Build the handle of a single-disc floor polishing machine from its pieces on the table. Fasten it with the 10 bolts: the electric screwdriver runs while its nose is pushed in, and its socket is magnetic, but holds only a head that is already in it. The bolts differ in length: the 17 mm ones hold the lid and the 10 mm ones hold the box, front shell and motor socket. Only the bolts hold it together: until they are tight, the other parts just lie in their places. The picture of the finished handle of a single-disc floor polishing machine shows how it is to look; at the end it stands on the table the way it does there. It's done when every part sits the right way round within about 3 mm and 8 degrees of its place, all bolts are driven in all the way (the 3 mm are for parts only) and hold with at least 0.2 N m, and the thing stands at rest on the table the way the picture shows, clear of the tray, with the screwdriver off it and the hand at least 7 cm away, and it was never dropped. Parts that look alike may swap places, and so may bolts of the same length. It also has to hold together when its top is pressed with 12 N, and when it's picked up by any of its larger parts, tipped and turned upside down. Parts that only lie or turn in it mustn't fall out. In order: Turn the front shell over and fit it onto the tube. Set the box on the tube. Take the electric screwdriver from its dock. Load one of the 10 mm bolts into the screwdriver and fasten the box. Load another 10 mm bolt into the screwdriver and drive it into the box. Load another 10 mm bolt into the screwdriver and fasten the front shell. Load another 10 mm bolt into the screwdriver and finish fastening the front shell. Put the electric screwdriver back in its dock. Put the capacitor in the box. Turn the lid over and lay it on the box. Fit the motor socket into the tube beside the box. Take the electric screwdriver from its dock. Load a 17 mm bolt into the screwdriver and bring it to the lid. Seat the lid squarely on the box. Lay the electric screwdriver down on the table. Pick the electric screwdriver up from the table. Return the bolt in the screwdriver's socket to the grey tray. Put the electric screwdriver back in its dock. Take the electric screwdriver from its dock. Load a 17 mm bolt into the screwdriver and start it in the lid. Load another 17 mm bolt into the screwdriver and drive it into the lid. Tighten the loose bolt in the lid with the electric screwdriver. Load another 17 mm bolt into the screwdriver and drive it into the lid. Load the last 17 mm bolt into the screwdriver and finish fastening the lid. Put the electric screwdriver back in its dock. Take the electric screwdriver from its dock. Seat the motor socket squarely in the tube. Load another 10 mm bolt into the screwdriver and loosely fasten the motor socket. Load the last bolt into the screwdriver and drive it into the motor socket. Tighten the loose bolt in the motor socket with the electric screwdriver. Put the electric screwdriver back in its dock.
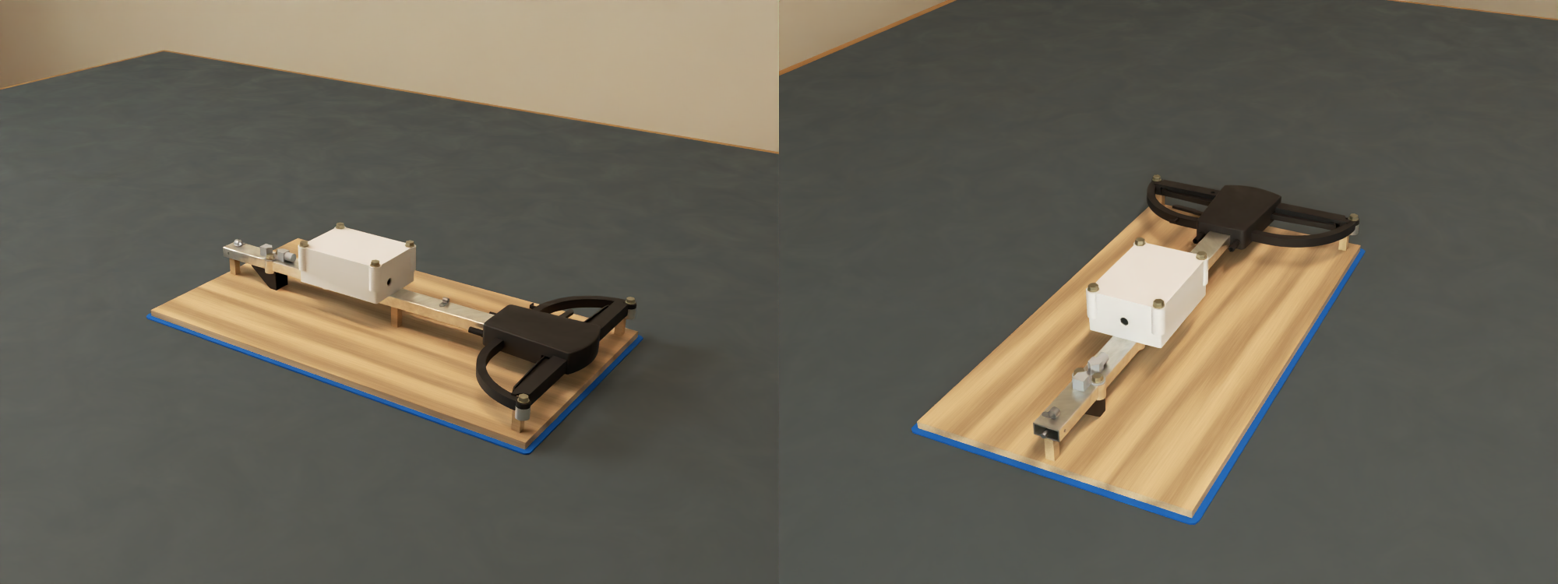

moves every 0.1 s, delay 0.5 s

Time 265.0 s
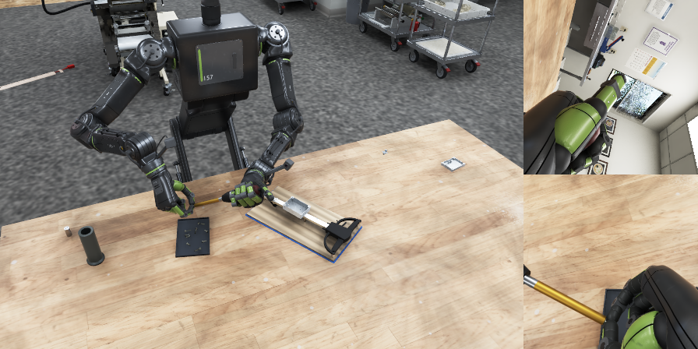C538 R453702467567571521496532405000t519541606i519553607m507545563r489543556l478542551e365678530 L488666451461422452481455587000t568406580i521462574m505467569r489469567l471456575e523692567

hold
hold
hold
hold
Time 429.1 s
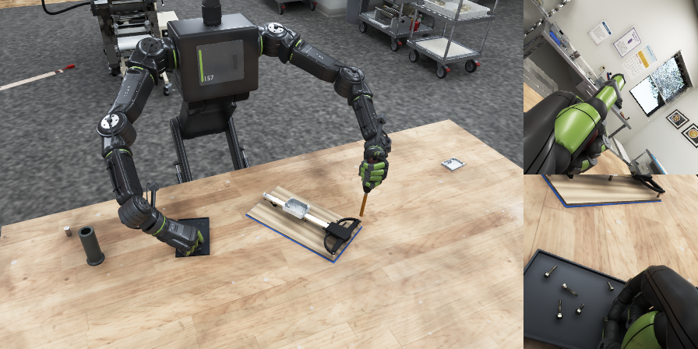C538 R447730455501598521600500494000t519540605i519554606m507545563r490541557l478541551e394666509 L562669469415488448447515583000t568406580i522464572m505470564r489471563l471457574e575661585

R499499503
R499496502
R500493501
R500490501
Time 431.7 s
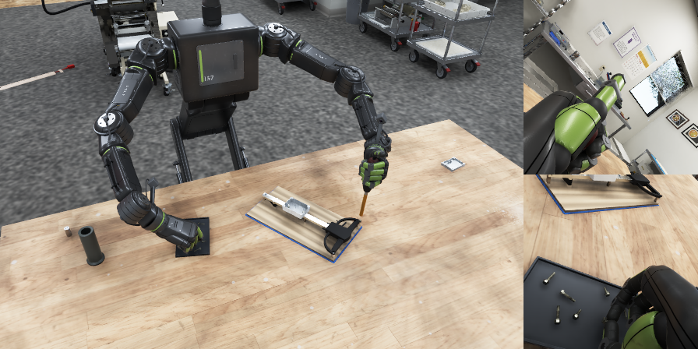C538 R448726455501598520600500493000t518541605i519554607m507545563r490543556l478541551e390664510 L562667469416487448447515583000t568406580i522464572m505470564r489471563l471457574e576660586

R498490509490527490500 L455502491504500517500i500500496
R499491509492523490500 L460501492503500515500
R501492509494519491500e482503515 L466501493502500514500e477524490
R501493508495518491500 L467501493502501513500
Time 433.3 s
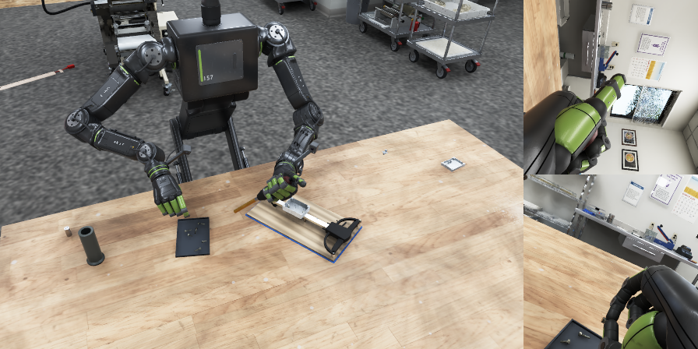C538 R447708464543579457513447416000t518541605i520554607m507545563r490543556l478541551e358688546 L501664453448432449466461586000t568406580i522464571m505470564r489472563l471457574e535692570

R507496500 L499498501501500501500
hold
R500498502
hold
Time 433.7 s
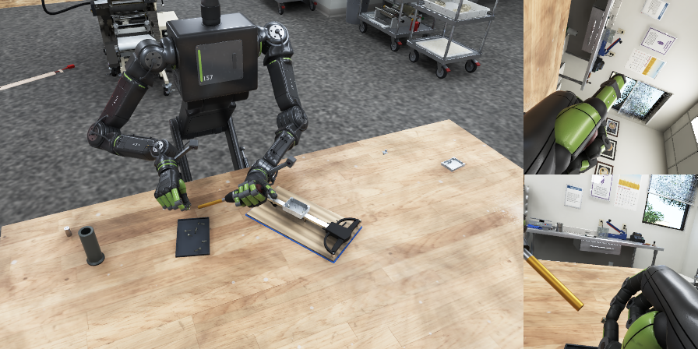C538 R449704465549567444479446418000t518541605i520554607m507545563r490543556l478541551e368701553 L488665450459423452478457588000t568406580i522464571m505470564r489472563l471457574e526689564

hold
hold
hold
hold
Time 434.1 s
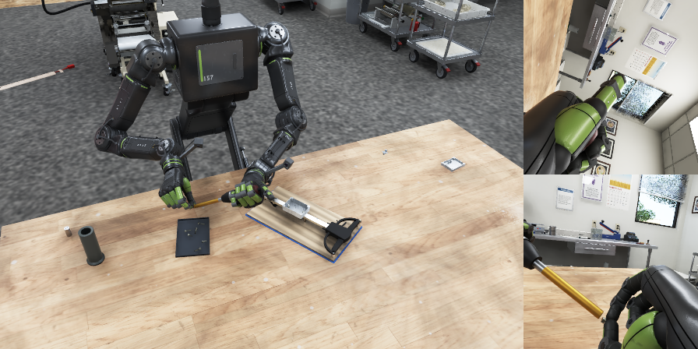C538 R451703465549566443478446419000t518541605i520554607m507545563r490543556l478541551e370702553 L487665450459423451478456587000t568406580i522464571m505470564r489472563l471457574e526689565

hold
hold
Rt501504498
hold
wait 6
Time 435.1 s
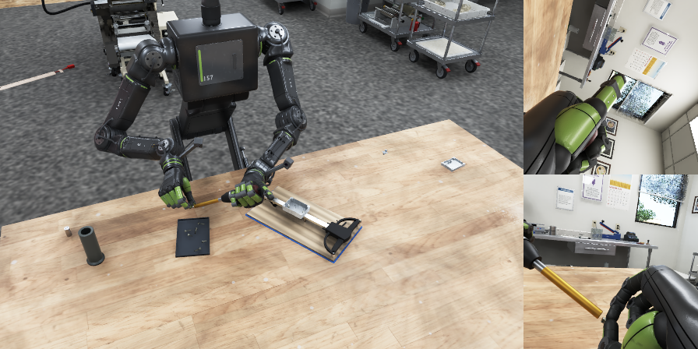C538 R451703465549566443478446419000t518541605i520554607m507545563r490543556l478541551e370702553 L487665450459423451478456587000t568406580i522464571m505470564r489472563l471457574e526689565

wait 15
R501498501499500499500
R502497501
hold
R502497500
R502498500t501504498
R502498501
R501498501
R500498500
R499498499
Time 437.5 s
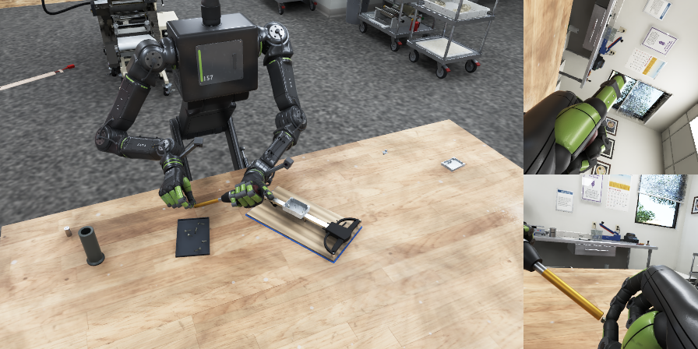C538 R451702465550565443477446419000t518541605i520554607m507545563r490543556l478541551e371702553 L487665450459423451478456587000t568406580i522464571m505470564r489472563l471457574e526689565

R499498499
hold
R500498500
hold
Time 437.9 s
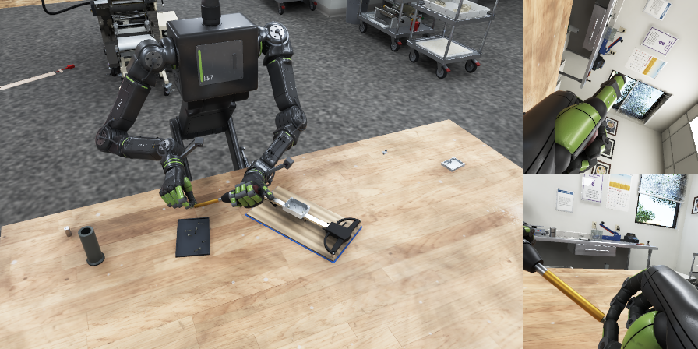C538 R452702464550565443477446419000t519541605i520554607m507545563r490543556l478541551e371702552 L487665450459423451478456587000t568406580i522464571m505470564r489472563l471457574e526689565

hold
hold
hold
R501498501501500500500
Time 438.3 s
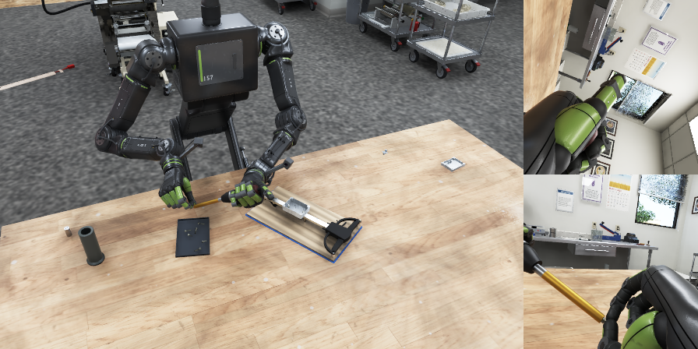C538 R452702464550565443477446419000t519541605i520554607m507545563r490543556l478541551e371702552 L487665450459423451478457587000t568406580i522464571m505470564r489472563l471457574e526689565

R501499501508498498500
R501499500514495496500
R500498500517493495500
R500498500518493495500
R500498501519494496500i500495497
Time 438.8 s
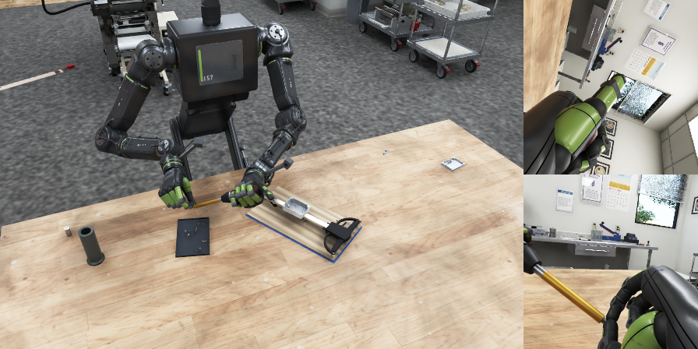C538 R451702463550565443477446419000t519541605i520554607m507545563r490543556l478541551e371702552 L487665450460422451478457587000t568406580i522464571m505470564r489472563l471457574e526690565

R501498501517494496500e491477482
R501498501511496498500
hold
hold
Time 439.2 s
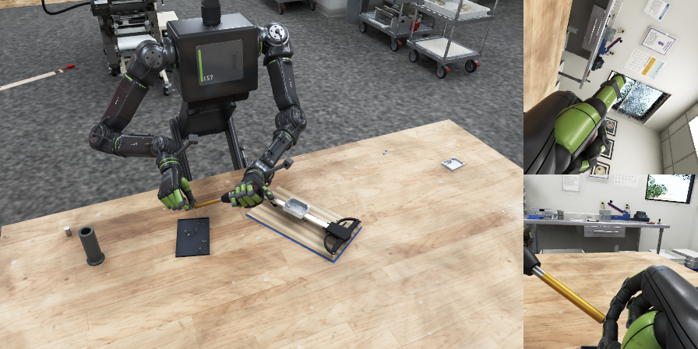C538 R452702464558573464482468407000t519541606i520554607m507545563r490543556l478541551e366695545 L487665450459423451478457587000t568406580i522464571m505470563r489472563l471457574e526689564

hold
R500499501499500500500
R501499502495505501500i501496498
R502499503491511502500t500504498
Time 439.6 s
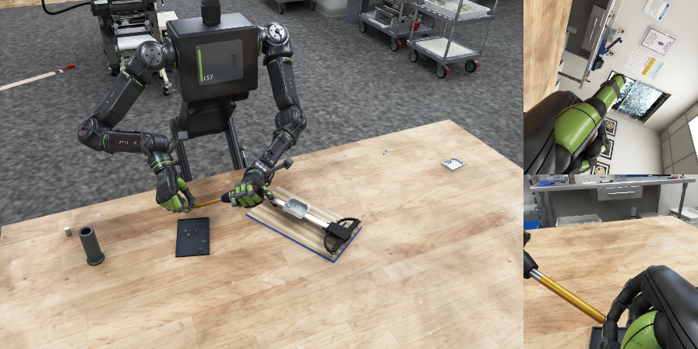C538 R452702464562576480486485402000t519541606i519553607m507545563r490543556l478541551e363688540 L487665450459423451478457587000t568406580i522464571m505470563r489472563l471457574e526689565

R503499504487515503500
R503499504485516503500 L501498502501501501500
R503499504485515502500t500503498i500497498
R503499504487513502500 L500498501
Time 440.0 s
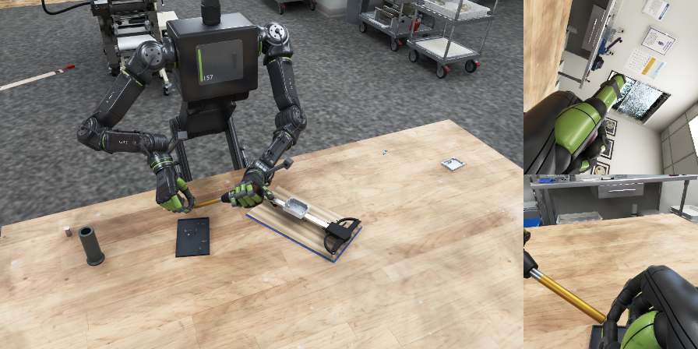C538 R452702464561575476484482403000t519541606i519553607m507545563r490543556l478541551e364690541 L487665450460422452478457587000t568406580i522464571m505470563r489472563l471457574e526689565

R501499503491508501500
R499500503
R497500502
R497500502
